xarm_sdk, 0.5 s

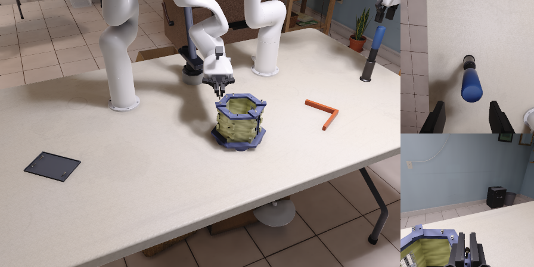R 383 -74 942, 92 -37 -14, -37 -93 2, 6. L 305 698 1045, 0 0 -100, 10 -99 0, 56. Camera 1307 -566 1572, -72 33 -62, 42 91 0
right.set_servo_cartesian([383.3, -73.8, 941.8, 173.6, -82.0, -15.6])
right.set_gripper_position(57)
left.set_servo_cartesian([305.1, 697.5, 1044.6, -179.9, 0.0, 5.8])
left.set_gripper_position(531)

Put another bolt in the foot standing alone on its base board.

right.set_servo_cartesian([383.8, -72.6, 934.8, 163.2, -81.6, -5.8])
right.set_gripper_position(0)
left.set_servo_cartesian([305.1, 697.4, 1044.6, -179.9, 0.0, 5.8])
